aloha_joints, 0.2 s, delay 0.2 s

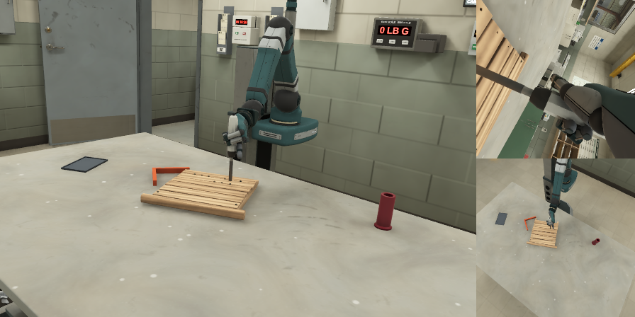R joints 76 28 118 -44 -73, 194 -628 166, -37 -86 -35, 90 -43 10, 0, tips 65 96 79, 21 32 68, 4 34 61. Torso joints 508. Base. Camera 977 -1580 501, -57 77 -29, 79 60 6
[1.319, 0.481, 2.066, -0.764, -1.268, 0.00, 0.065, 0.096, 0.079, 0.021, 0.032, 0.068, 0.004, 0.034, 0.061, 0.508, 0.000, 0.000, 0.000]

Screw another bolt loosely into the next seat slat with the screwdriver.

[1.319, 0.489, 2.067, -0.770, -1.266, 0.00, 0.064, 0.095, 0.079, 0.022, 0.034, 0.063, 0.005, 0.038, 0.054, 0.508, 0.000, 0.000, 0.000]
